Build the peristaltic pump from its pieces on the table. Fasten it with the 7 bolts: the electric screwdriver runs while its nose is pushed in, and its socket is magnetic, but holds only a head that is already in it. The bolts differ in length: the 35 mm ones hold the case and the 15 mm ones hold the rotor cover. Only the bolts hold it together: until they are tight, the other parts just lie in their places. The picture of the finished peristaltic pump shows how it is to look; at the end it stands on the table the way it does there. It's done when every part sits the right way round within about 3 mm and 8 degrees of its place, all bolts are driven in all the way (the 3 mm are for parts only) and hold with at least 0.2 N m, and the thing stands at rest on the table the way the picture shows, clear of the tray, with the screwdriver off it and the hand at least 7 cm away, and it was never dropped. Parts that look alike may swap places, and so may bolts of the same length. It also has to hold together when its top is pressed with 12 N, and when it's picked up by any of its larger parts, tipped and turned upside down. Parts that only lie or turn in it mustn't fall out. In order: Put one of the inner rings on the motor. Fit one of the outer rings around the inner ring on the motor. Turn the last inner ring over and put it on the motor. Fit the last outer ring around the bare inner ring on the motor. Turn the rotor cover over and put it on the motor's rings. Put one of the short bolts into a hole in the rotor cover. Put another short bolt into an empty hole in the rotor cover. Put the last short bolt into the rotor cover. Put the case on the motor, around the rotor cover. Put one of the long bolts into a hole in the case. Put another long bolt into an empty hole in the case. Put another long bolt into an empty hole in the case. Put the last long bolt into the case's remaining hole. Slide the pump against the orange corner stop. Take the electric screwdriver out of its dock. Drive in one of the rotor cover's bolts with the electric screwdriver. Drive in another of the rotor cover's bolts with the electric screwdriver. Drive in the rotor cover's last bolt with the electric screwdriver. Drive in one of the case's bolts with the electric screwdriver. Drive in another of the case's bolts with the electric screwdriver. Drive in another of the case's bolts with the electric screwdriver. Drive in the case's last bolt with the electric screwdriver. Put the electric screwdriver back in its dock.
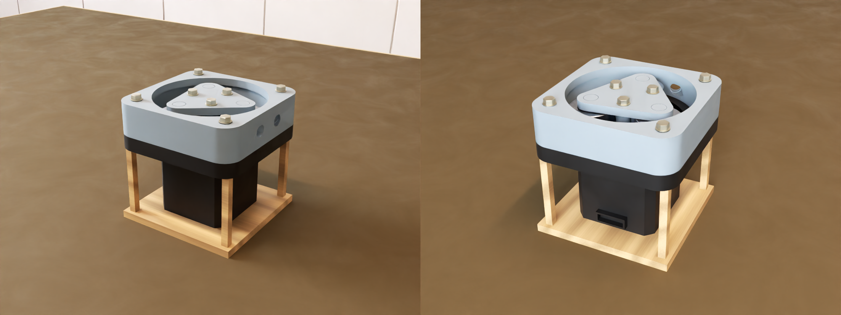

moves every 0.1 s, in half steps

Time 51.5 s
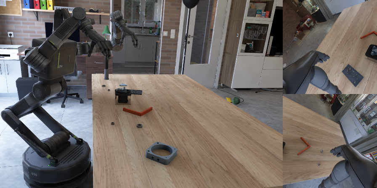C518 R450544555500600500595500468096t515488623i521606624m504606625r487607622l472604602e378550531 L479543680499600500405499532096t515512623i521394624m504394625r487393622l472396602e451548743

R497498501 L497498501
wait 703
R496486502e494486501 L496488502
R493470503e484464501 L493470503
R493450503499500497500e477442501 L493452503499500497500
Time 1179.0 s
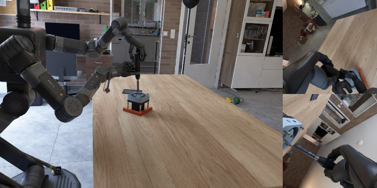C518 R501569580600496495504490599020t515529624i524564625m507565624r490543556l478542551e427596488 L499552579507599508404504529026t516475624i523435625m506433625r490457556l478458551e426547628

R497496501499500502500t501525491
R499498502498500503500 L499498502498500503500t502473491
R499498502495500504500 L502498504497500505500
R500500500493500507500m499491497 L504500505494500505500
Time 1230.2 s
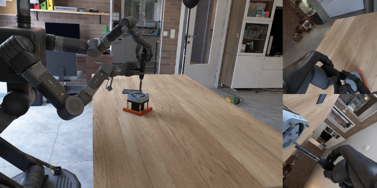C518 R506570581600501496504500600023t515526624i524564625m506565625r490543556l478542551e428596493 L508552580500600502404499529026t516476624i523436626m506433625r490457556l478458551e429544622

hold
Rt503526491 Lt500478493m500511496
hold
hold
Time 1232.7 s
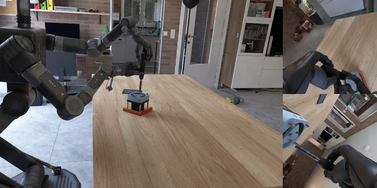C518 R506570581600501496504500600023t515526624i523564625m506565625r490543556l478542551e428596493 L508552580500600502404499529026t515476624i523436626m506433625r490457556l478458551e429544622

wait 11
Rt503526491i499485495m500488495 Lt502477493i498511496
R497498501501498498500t504533487i498482493m500485493 L496496499501500498500t503468488i498516494m499516493
R499500502502498497500t504534486i498481493m500484493 L496496499502500497500t503466487
R498504503502500497500 L496500499503500495500
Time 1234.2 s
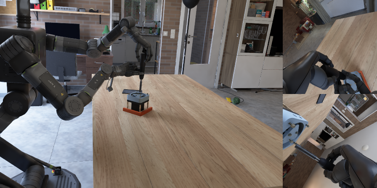C518 R506570582600500497503499600023t515527624i524564625m507565625r490543556l478542551e428596493 L507552581501600503404500529026t515475624i523436625m506433625r490457556l478458551e429544622

R498506503502500494500 L496504499503500495500m500517493
R497508505 L494504501501502496500
R498506503501500496500 L494502501501502496500
R496504502
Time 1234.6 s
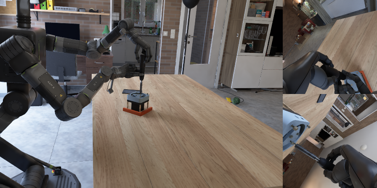C518 R506572582600497496503498600023t515527624i525564625m508565625r490543556l478542551e425598494 L507554581504600504404502529026t516475624i524436625m506433625r490457556l478458551e428547624

L497498498
R497500498
R498500499 L498496499
Rt504534486
hold
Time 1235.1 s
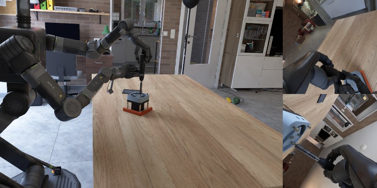C518 R506572582600497496504498600023t515527624i525564625m508565625r490543556l478542551e425598494 L507554581504600504404503529026t516475624i524436625m506433625r490457556l478458551e428547624

hold
hold
hold
hold
hold
hold
hold
hold
hold
hold
hold
Rt505534486i496481493
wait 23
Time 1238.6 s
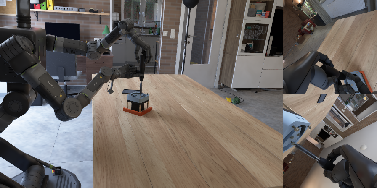C518 R506572582600497496504499600023t516527624i524564625m508565625r490543556l478542551e425598494 L507554581504600504404503529026t516475624i524436625m506433625r490457556l478458551e428547624

R497500498 L497496498501500498500
R496500495503500499500i497481493 L495498494
R496502495 L495500494501500498500
R498502496 L496500495
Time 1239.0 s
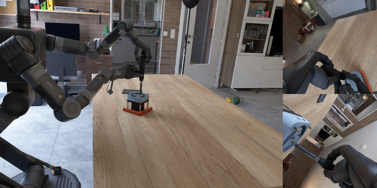C518 R505573582600497496504497600023t516527624i524564625m508565625r490543556l478542551e424599494 L507555580505600504404503529026t516475624i524436625m507433625r490457556l478458551e428548624

R498504499501498498500 L496500495503500499500
L498500496
R498502499501500498500m498485494 L497498498
L497498501
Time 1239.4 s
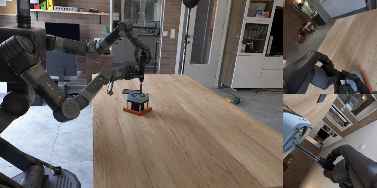C518 R506574582600496497503497600023t516527624i524564625m507565625r490543556l478542551e423599494 L507556580505600506404503529026t516475624i524436625m507433625r490457556l478458551e428548623

R499500502
L498498503
R499500502
R499500502
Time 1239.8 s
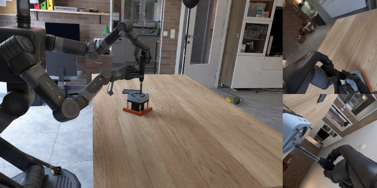C518 R505574582600496496504497600023t515527624i524564625m506565625r490543556l478542551e423600494 L507556581505600506404503529025t516475624i524436625m507433625r490457556l478458551e428549624

hold
hold
hold
Rt506534486
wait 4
R499502502 L498500499
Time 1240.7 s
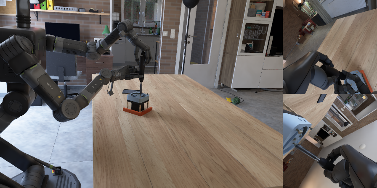C518 R506574582600496496504497600023t515527624i524564625m506565625r490543556l478542551e423600494 L507556581505600506404503529025t516475624i524436625m507433625r490457556l478458551e428548624

L498502499
R500504500 L497504501
hold
L498502499
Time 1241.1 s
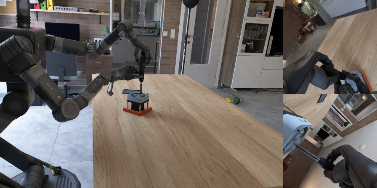C518 R505574582600495496503497600023t515527624i524564625m506565625r490543556l478542551e422600494 L507556581505600506404503529025t516475624i524436625m507433625r490457556l478458551e427549624

R500502500 L498502499
L498500499
R497502501 L497502501
L497502501
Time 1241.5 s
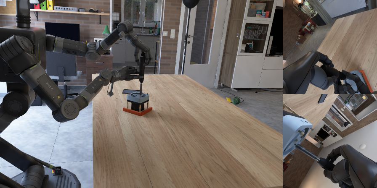C518 R505575582600496496504497600023t515527624i524564625m506565625r490543556l478542551e422600494 L507557581505600506404503529025t516475624i524436625m507433625r490457556l478458551e427549624

R499502502
R500502500 L498502499
hold
R498504499 L498502499
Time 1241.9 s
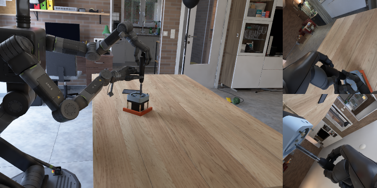C518 R506575582600495496503497600023t515527624i524564625m506565625r490543556l478542551e422600494 L507557581505600506404503529025t516475624i524436625m507433625r490457556l478458551e427550624

L498502499
Rm499484493 L498502499
R499502502 L498502499
R499504502
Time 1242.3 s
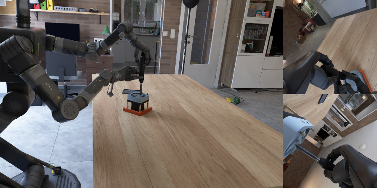C518 R506576582600495496504497600023t515527624i524564625m506565625r490543556l478542551e422600494 L507558581505600506404503529025t516475624i524436625m507433625r490457556l478458551e427550624

L498502499
hold
R499504502 L497502501
L497504501
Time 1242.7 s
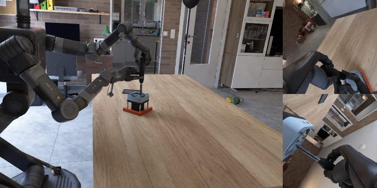C518 R506576582600495496504497600023t515527624i524564625m506565625r490543556l478542551e422601495 L507558581505600506404503529025t516475624i524436625m507433625r490457556l478458551e427550624

R498504499
R498504499 L498502499
R500504500
hold
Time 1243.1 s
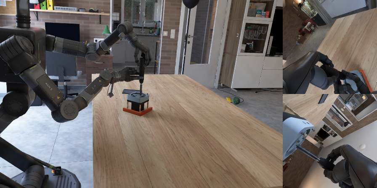C518 R506576582600495496503497600023t515527624i524564625m506565625r490543556l478542551e421601494 L507558581505600506404503529025t516475624i524436625m507433625r490457556l478458551e427550624

L498502499
R499504502 L498504499
R499506502
hold
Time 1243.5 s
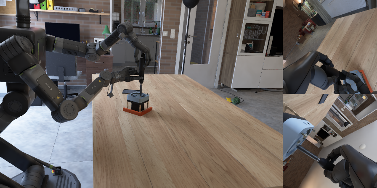C518 R506577582600495496504497600023t515527624i524564625m506565625r490543556l478542551e421601495 L507558581505600506404503529025t516475624i524436625m506433625r490457556l478458551e427550624

hold
hold
L498502499
R498504499 L498502499
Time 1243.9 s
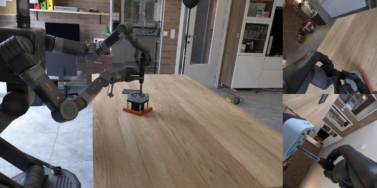C518 R506577582600495496504497600023t515527624i524564625m506565625r490543556l478542551e421601495 L507559581505600506404503529025t516475624i524436625m507433625r490457556l478458551e427550624

hold
R499504502 L498504499
R499506502
hold
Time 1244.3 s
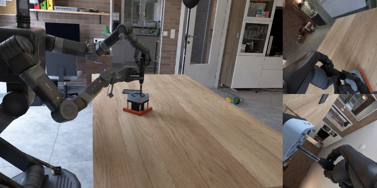C518 R506577582600495496504496600023t515527624i524564625m506565625r490543556l478542551e421601495 L507559581505600506404503529025t516475624i524436625m506433625r490457556l478458551e427551624

hold
hold
hold
Rt507534486
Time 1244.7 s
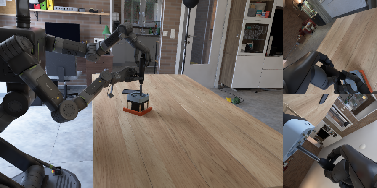C518 R506577582600495496504496600023t515527624i524564625m506565625r490543556l478542551e421601495 L507559581505600506404503529025t516475624i524436625m506433625r490457556l478458551e427551624

hold
R497504501 L497502501
R498506499m500487495 Lt499467487i497517494
Ri497483494 Lt499467487
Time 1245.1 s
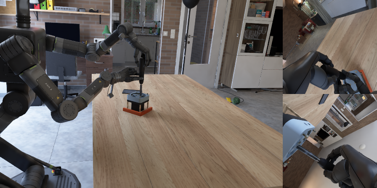C518 R505577582600495497503496600023t515526624i524563625m506564625r490543556l478542551e421601494 L506559581505600505404503529025t517474624i523435625m506433625r490457556l478458551e427551624

Rt507536485 L500504500
Rm499486494
Rt507535486i498482493
Lm500517492
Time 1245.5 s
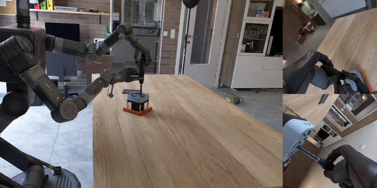C518 R506577582600495497503496600023t515526624i523563625m506564625r490543556l478542551e421601495 L507559580505600505404503529025t516474624i523435625m506433625r490457556l478458551e427551624

hold
hold
Lt500468487
Lm499517493
hold
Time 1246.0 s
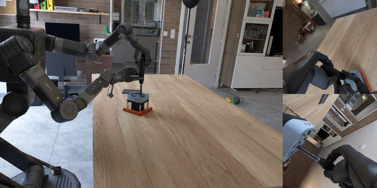C518 R506577582600495496503496600023t515526624i523563625m506564625r490543556l478542551e421601495 L507559581505600505404503529026t516475624i523436625m507433625r490457556l478458551e427551624

Li498516495
hold
Re483510510 Le502554441
L497502501
Rt507532488i498483494m499486494 Lt500470489i498515495m499516493
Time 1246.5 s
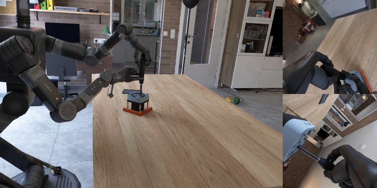C518 R506577582600495496504496600023t515527624i523563625m506564625r490543556l478542551e419602496 L507559580505600505404503529025t516474624i523436625m507432625r490457556l478458551e427557617

R497502501t506530489i498484494m499487495 L499500502t500472490i498514496m499515494e499496509
R497500501t506529490m500488495 L499496502t499473491i498513496
R499496502t506528490i498485495 L499494502t499474491m499514494e500488514
R500494500 L499490502t499475492i498512496
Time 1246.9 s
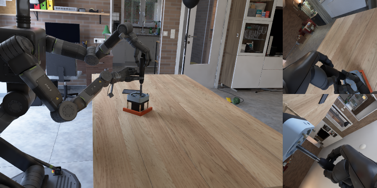C518 R506577582600495496504497600023t515526624i524563625m507565625r490543556l478542551e419602496 L507559581505600506404503529026t515475624i523435625m506432625r490457556l478458551e427556618

R498494499t506527491m499489495 L497488501m500514495
R498494499 L498488499
R498492499t505526491 L497486498i499511497m500513495
R497488498i497486495 L496484499t500475492
